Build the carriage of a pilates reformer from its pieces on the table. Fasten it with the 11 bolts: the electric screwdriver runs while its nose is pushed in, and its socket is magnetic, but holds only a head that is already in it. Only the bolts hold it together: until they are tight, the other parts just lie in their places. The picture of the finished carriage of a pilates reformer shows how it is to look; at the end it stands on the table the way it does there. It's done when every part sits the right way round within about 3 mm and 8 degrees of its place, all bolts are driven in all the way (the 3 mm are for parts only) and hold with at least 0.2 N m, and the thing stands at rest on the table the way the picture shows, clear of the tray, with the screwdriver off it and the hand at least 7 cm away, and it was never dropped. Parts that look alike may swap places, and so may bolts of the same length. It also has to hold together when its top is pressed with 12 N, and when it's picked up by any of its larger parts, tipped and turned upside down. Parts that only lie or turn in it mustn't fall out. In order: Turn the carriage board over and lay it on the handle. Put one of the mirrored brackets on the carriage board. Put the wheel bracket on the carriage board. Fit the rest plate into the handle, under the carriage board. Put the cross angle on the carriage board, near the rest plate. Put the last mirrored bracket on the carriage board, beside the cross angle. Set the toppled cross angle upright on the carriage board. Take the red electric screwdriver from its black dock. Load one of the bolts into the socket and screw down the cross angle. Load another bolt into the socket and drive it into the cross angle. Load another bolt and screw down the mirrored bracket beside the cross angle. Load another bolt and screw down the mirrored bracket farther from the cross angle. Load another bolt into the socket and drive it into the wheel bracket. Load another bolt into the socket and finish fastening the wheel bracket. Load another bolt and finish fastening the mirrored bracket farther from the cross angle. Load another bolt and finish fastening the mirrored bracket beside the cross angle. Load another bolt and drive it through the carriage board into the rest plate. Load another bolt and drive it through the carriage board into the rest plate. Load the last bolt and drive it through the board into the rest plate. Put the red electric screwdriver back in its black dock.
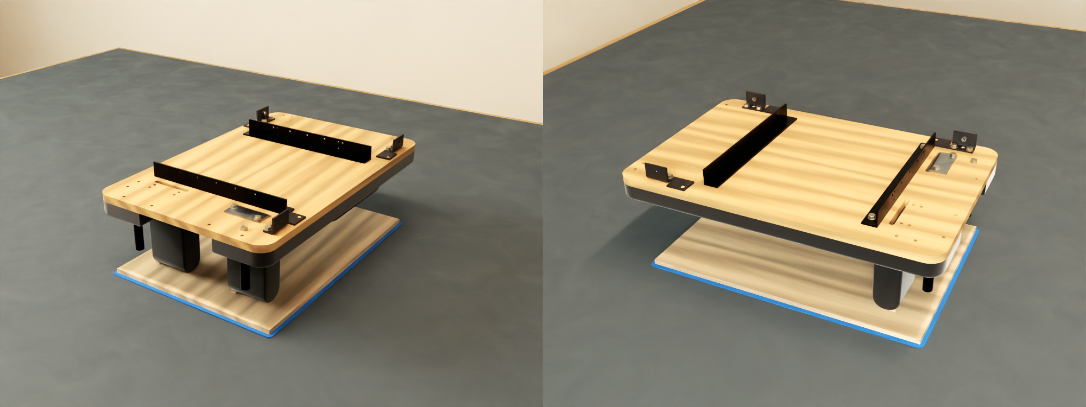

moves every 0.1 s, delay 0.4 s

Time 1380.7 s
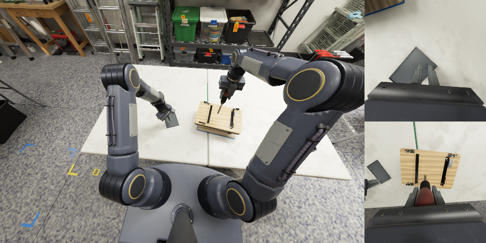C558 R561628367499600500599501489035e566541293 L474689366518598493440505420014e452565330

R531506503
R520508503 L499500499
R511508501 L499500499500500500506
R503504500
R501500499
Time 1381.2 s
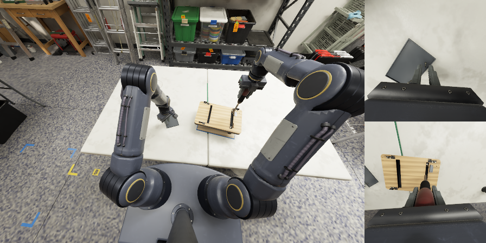C558 R583628369499600501599501489035e574545295 L471692367500600500435501424017e465565328

hold
hold
hold
hold
hold
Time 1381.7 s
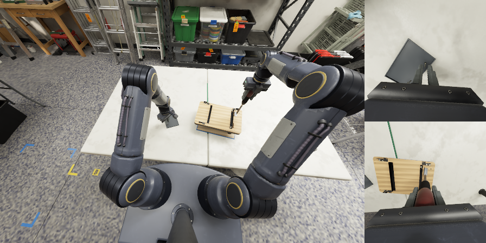C558 R592632370500600501599500489035e577547297 L471692366500600500435500424012e465565328

hold
hold
hold
hold
hold
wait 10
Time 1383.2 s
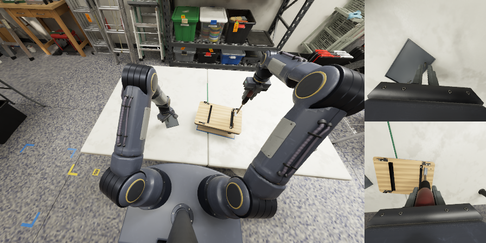C558 R592632370500600501599500489035e577547297 L471692366500600500435500424012e465565328

hold
hold
hold
hold
hold
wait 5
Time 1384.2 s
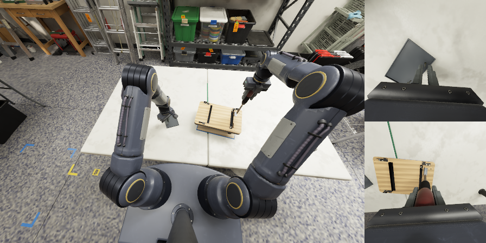C558 R592632370500600501599500489035e577547297 L471692366500600500435500424012e465565328

hold
hold
hold
hold
hold
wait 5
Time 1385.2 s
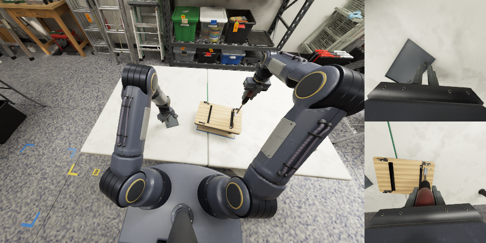C558 R592632370500600501599500489035e577547297 L471692366500600500435500424012e465565328

hold
hold
hold
hold
hold
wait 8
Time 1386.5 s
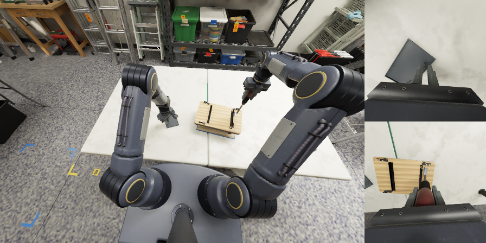C558 R592632370500600501599500489035e577547297 L471692366500600500435500424012e465565328

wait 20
R499499498 L499500499
R499502498 L499504499
R499504498 L499509499
R499505498 L499511500
R499504498 L499511500500499500500
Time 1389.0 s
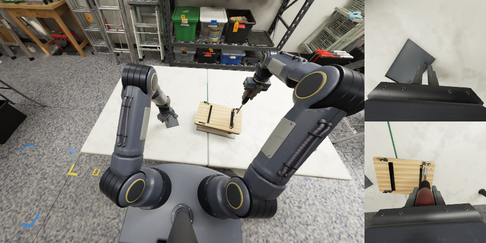C558 R592632370500600501599500489035e577547297 L471692366500600500435500424012e465565328

R499503498 L499508500
R499501498 L500505500
R499501499
R499501499
R500501500
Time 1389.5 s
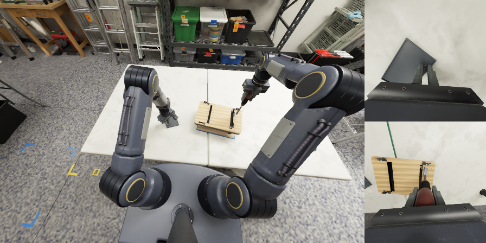C558 R591635370500600501599500489035e577547297 L471696367500600500435500424012e466569330

R500502500
hold
R499502499
L500501499500500500488
hold
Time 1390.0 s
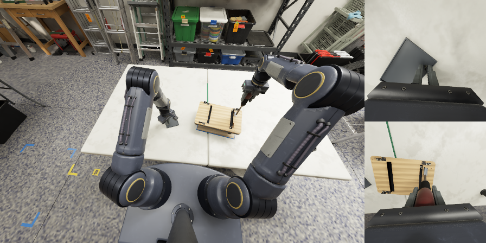C558 R591636370500600501599500489035e577548298 L471698367500600500435500424012e466570331

hold
hold
hold
hold
hold
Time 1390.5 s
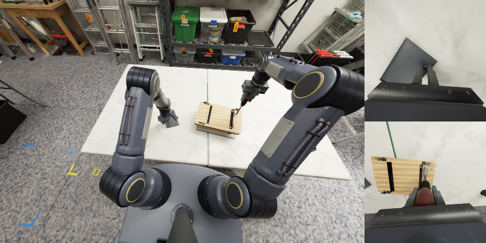C558 R592636370500600501599500489035e577548298 L471698367499600500435500424012e466570331

hold
hold
hold
hold
hold
hold
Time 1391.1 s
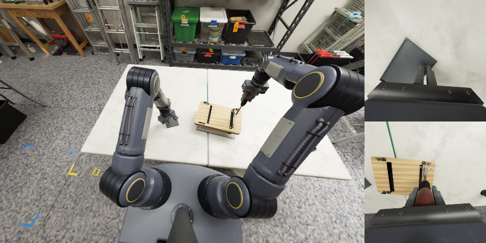C558 R592636370500600501599500489035e577548298 L471698367499600500435500424006e466570331

R500500499
hold
R500500500
hold
R499500500
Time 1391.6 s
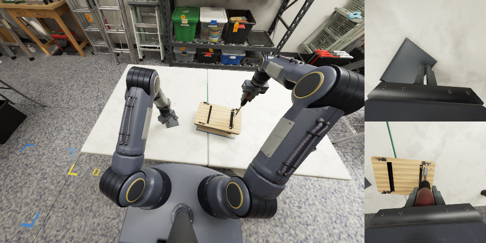C558 R591636370500600501599501489035e577548298 L471698367500600500435500424006e466570331

R498499498
R498497497
R499498497
R500498497
R500499497
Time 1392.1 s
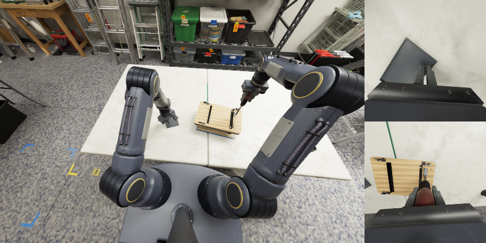C558 R591637370500600501599500489035e577548298 L471698367499600500435499424006e466570331

R501499498
hold
R501498499
R501498500
hold
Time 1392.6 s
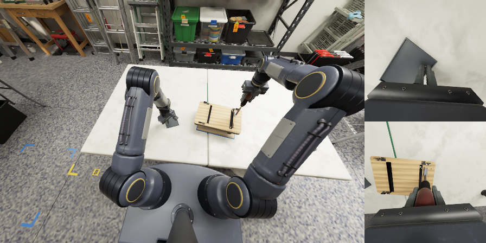C558 R591637369500600501599501489035e577547297 L471698367499600500435500424006e466570331

R499499500
hold
R499500500
R499500499
R499500498
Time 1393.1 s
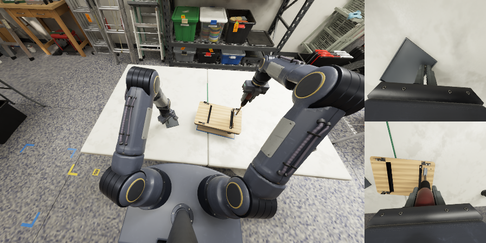C558 R592637370499600501599501489035e577548298 L471698367499600500435500424006e466570331

hold
hold
hold
hold
R500499499
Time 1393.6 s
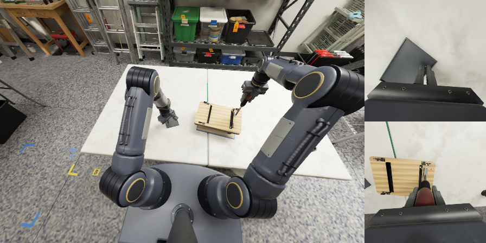C558 R591638370499600501599501489035e577548298 L471698367499600500435500424006e466570331

R500502499
R500504499
R499504499
R500505499
hold
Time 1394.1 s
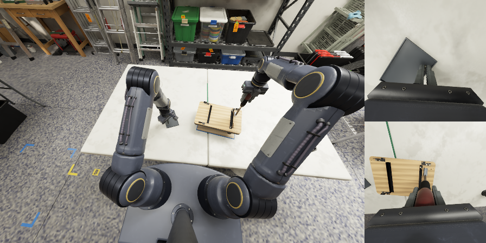C558 R592638370499600501599501489035e577548298 L471698367499600500435500424006e466570331

hold
hold
R500502498
hold
R500503499
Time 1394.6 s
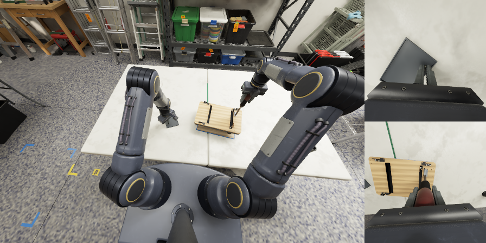C558 R592639370499600501599501489035e577548299 L471698367500600500435500424006e466570331

R500504499
hold
hold
hold
R500503498
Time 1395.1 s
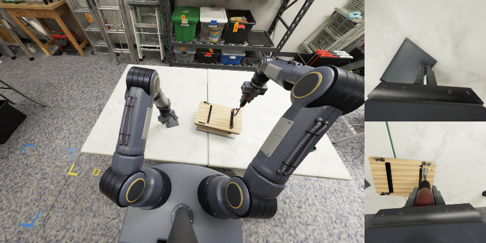C558 R591639370499600501599501489035e577549299 L471698367500600500435500424006e466570331

hold
hold
R501504498
hold
R501503499
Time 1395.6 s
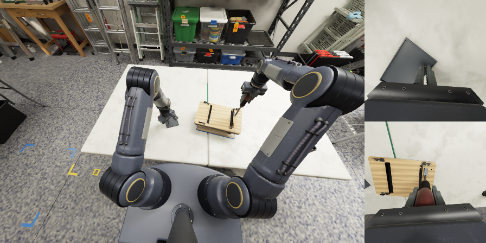C558 R591639370499600501599501489035e577549299 L471698367500600500435500424006e466570331

hold
R500504499
hold
hold
hold
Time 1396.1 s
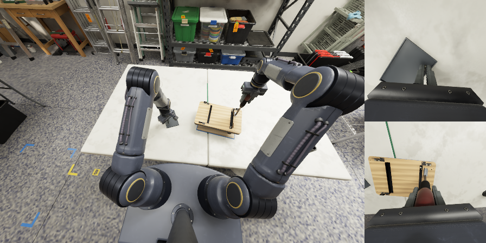C558 R592639370499600501599501489035e578549299 L471698367500600500435500424006e466570331

hold
hold
hold
hold
L499499499
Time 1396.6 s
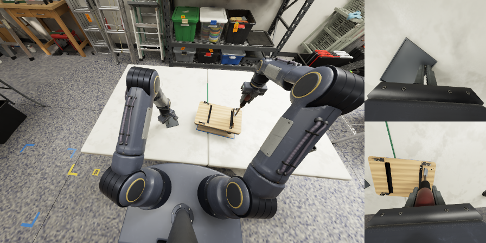C558 R591640370499600501599501489035e577549299 L471698367500600500435500424006e466570331

R500504499 L500498499
L503498499
L506499499
L507499498
L507500498
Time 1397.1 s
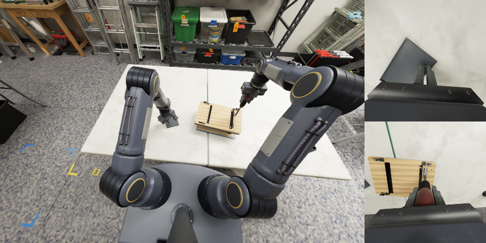C558 R591640370499600501599501489035e577549299 L471698367500600500435500424006e466570331

L506500498
L505500498500500499514
R500504498 L503499498500500499504
L500499499
L498500501
